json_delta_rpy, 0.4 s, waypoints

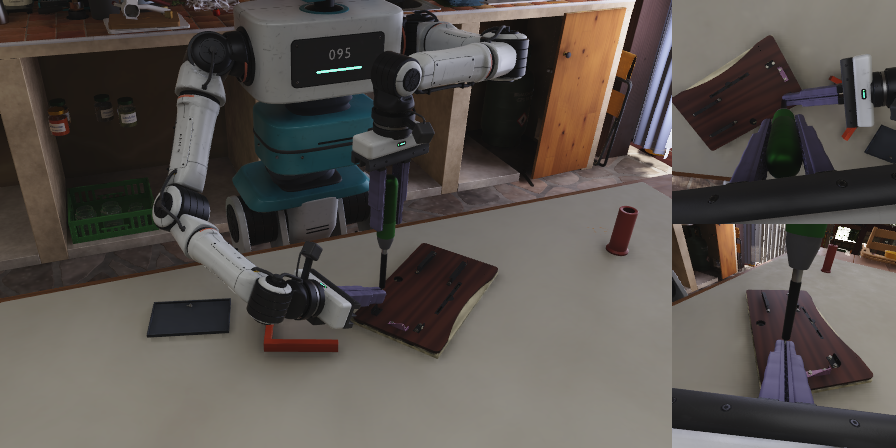R 461 -61 55, -24 88 -40, 97 26 0, 1. L 456 -49 215, 0 0 -100, 20 -98 0, 32. Base. Camera 1269 -531 774, -77 37 -52, 42 91 2

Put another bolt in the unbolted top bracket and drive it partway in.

{"right": {"position": {"x": 0.0, "y": -0.1, "z": 0.9}, "rotation": {"roll": 0.2, "pitch": 0.1, "yaw": 0.0}, "grip": 0.00}, "left": {"position": {"x": -0.2, "y": 0.2, "z": -1.4}, "rotation": {"roll": 0.1, "pitch": 0.0, "yaw": -26.1}, "grip": 0.00}, "base": {"forward": 0.0, "left": 0.1, "turn_left": 0.0}}
